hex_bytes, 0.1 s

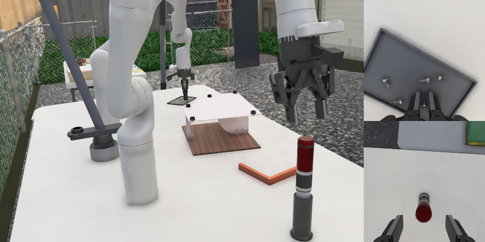R 230 224 675, 9 97 -21, -93 0 -37, 60. L -11 481 1850, 0 100 0, 2 0 100, 9. Camera 510, -2 32 95, 100 6 0

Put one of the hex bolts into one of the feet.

8008008008008008004AE800800800800800800FEE
